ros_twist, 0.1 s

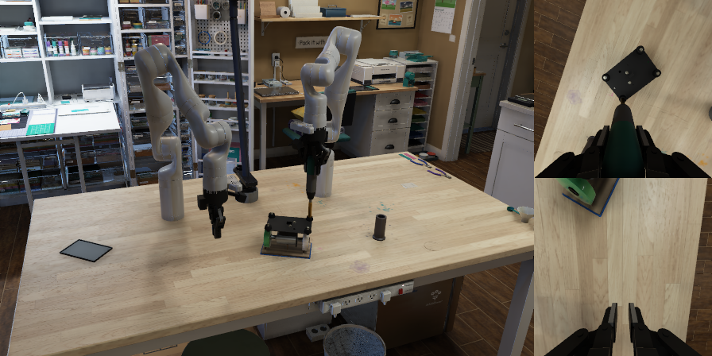R 503 -263 161, 0 0 -100, 100 1 0, 15. L 435 91 299, 1 -1 -100, -92 -39 0, 36. Camera 1773 -578 891, -86 33 -39, 35 94 1

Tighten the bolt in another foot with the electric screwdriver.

right_twist: {linear: {x: 0.000, y: 0.000, z: 0.000}, angular: {x: 0.00, y: 0.00, z: 0.00}}
right_gripper: {position: 0.015}
left_twist: {linear: {x: -0.055, y: -0.082, z: 0.045}, angular: {x: -0.04, y: -0.03, z: 0.19}}
left_gripper: {position: 0.000}
